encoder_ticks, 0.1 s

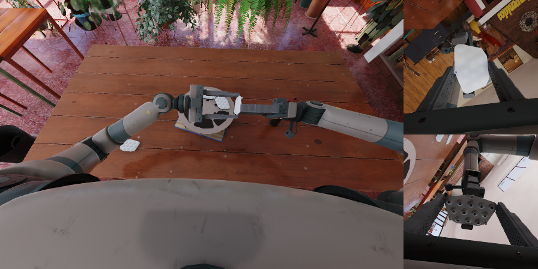R joints 48 67 -81 118 -5 39 121, 431 -122 270, 0 100 1, -50 0 87, 102. L joints 28 30 -51 120 -81 34 -81, 441 -105 277, 0 -100 -1, 87 -1 50, 66. Torso joints 761. Base. Camera 116 1 704, 43 2 -90, 5 -100 0
2595,2809,1131,3395,1988,2490,3421,102,2367,2388,1470,3417,1121,2438,1130,66,761,0,0,2048

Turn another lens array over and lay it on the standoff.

2595,2809,1131,3394,1988,2490,3421,120,2367,2388,1470,3417,1121,2438,1131,56,761,0,0,2048
